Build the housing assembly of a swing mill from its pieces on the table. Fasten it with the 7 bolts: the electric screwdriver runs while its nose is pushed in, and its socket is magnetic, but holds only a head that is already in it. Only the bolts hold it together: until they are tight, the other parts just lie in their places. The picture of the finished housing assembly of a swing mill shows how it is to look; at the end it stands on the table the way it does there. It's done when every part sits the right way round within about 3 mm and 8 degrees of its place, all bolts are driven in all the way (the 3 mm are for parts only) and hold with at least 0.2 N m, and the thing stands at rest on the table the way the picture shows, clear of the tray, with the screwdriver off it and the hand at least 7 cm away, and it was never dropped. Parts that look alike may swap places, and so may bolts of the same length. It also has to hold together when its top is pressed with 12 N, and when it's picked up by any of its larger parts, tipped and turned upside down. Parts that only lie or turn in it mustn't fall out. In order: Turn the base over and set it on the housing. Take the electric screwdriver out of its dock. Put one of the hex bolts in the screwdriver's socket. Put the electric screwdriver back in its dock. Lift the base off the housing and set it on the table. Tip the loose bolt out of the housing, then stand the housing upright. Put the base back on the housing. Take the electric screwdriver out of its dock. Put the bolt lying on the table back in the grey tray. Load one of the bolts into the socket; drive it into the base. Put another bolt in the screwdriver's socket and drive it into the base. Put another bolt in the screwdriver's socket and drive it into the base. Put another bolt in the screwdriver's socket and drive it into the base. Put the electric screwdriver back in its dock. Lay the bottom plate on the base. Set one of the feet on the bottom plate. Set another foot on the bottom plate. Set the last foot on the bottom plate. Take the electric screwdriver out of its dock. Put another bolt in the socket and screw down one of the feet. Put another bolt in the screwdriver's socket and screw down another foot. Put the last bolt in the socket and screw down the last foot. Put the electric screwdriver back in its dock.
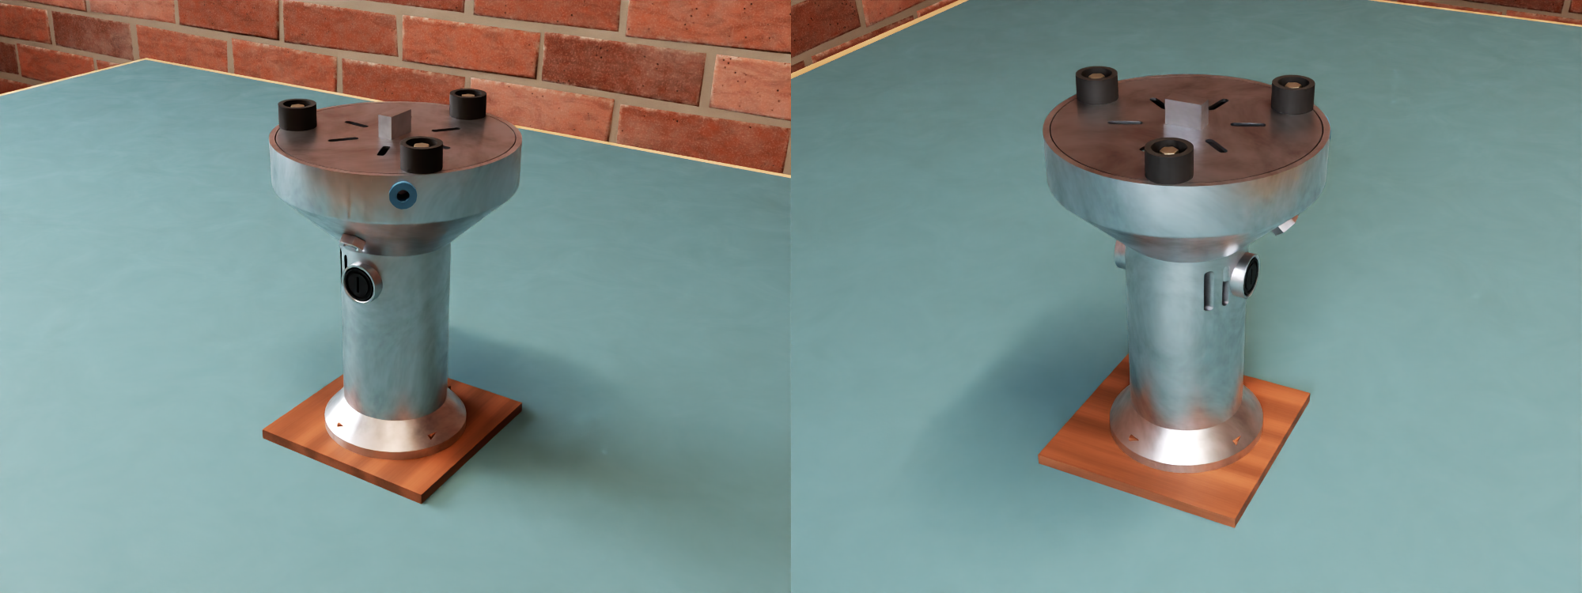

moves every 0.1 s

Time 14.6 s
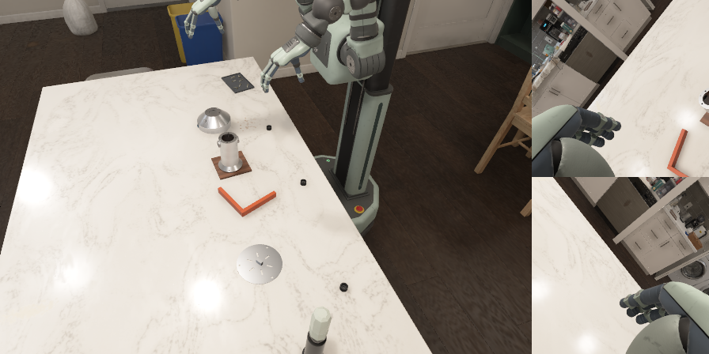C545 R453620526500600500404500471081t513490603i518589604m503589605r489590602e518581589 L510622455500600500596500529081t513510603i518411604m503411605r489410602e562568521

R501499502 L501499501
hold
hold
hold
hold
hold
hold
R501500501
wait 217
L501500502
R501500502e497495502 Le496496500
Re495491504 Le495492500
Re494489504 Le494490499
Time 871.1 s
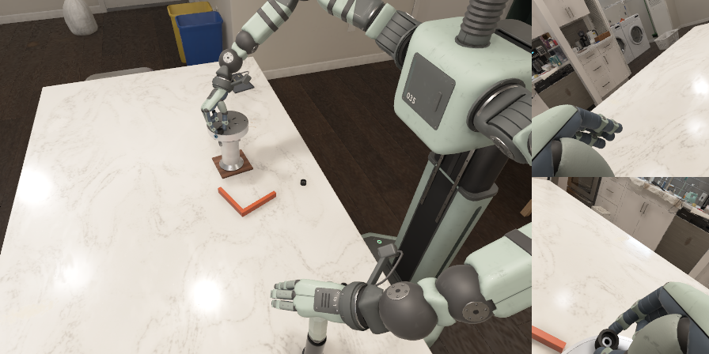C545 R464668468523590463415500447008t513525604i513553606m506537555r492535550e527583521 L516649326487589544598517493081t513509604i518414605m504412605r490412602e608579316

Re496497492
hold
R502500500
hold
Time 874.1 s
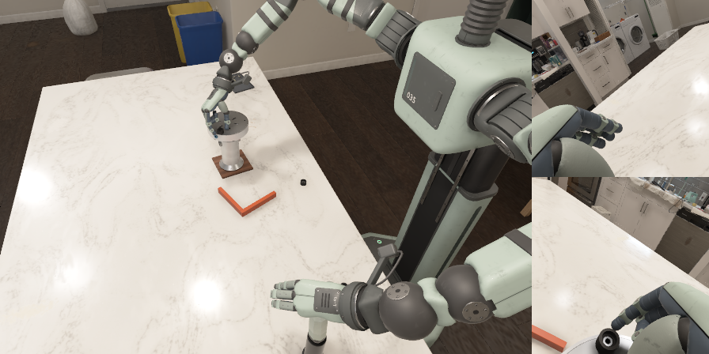C545 R464668468523590463415500447018t513518604i513560606m506537557r492534551e527582519 L516649326487589544598517493081t513509604i518414605m504412605r490412602e608578316

Rm499500504r500500503
hold
Rt500502500
Rt500503500m500500501
Rt500504500i500499500
hold
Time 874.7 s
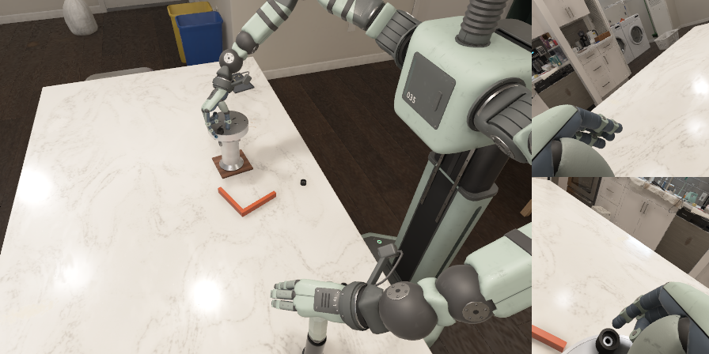C545 R464668468523590463415500447022t513515604i513562606m505536562r492534555e527582519 L516649326487589544598517493081t513509604i518414605m504412605r490412602e608578316

hold
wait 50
Rt500499500i500501500
R501493501
R501485501t500498500i500502500
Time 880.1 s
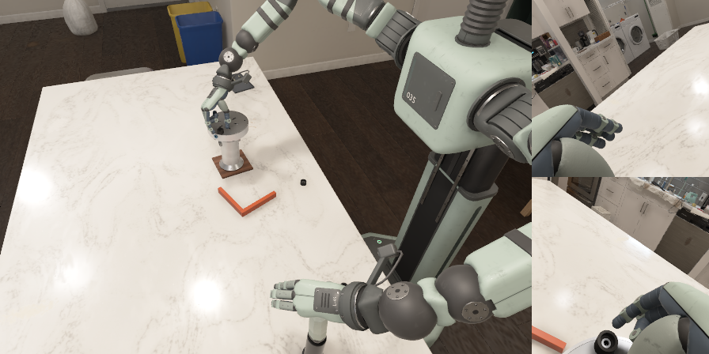C545 R464667469523590463415500447022t513515604i513562606m505536562r492534555e527581520 L516649326487589544598517493081t513509604i518414605m504412605r490412602e608578316

R508478500500498500500i500502500
R517476499501496500500
R530481497501494500500
R542489495500491500500
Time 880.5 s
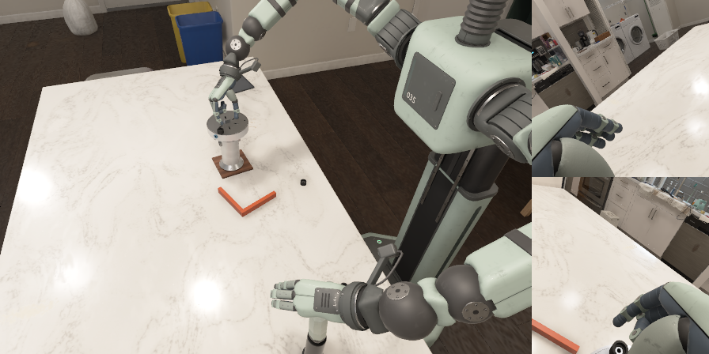C545 R472658468525590465418500443024t513514604i513564606m505537562r492534555e532573522 L516649326487589544598517493081t513509604i518414605m504412605r490412602e608578316

R546497495500489500500
R545503495500489500500
R545510494500490500500
R545516493500490500500
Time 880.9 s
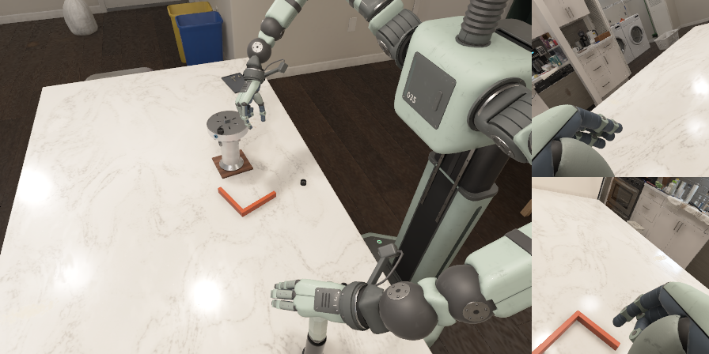C545 R494661465530590470429500429024t513514604i513564606m505537562r492534555e538568526 L516649326487589544598517493081t513509604i518414605m504412605r490412602e608578316

R543522493500490500500e499507504
R540527494500491500500
R535530496500492500500
R531532497500492500500
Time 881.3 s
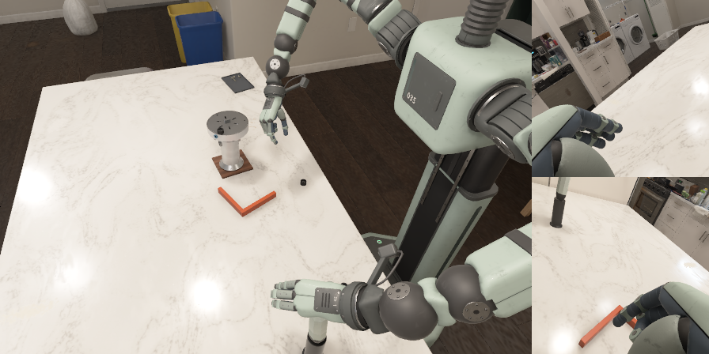C545 R511673463534591474440500420024t513514604i513564606m505537562r492534555e536572527 L516649326487589544598517493081t513509604i518414605m504412605r490412602e608578316

R530535497500493500500
R528536496500494500500
R525535497500494500500
R522534499500495500500
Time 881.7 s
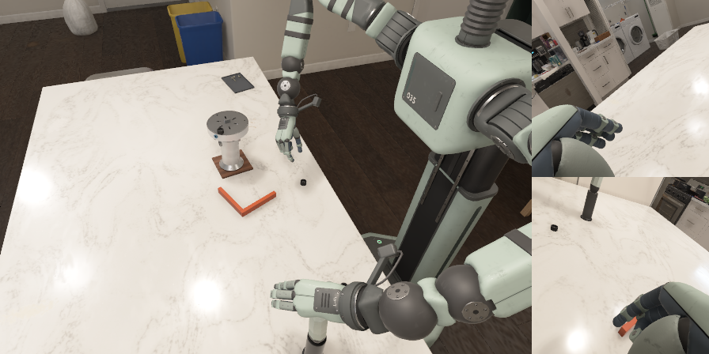C545 R523689461536591478448500415024t513514604i513564606m505537562r492534555e529584525 L516649326487589544598517493081t513509604i518414605m504412605r490412602e608578316

R520533500500496500500
R517531499500496500500
R513528499
R507523500500499500500
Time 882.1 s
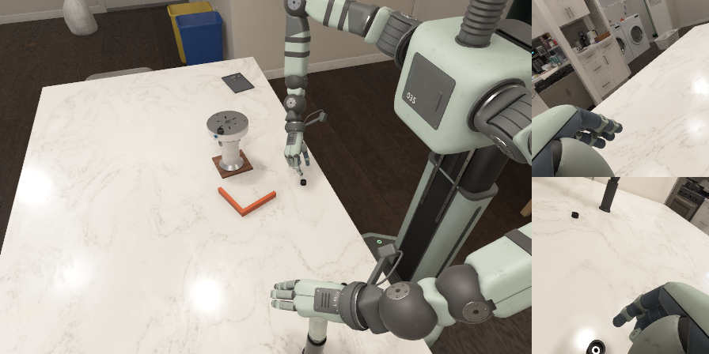C545 R529702461538590479452500412024t513514604i513564606m505537562r492534555e524596522 L516649326487589544598517493081t513509604i518414605m504412605r490412602e608578316

R504517500
R502512500
R501506500
hold
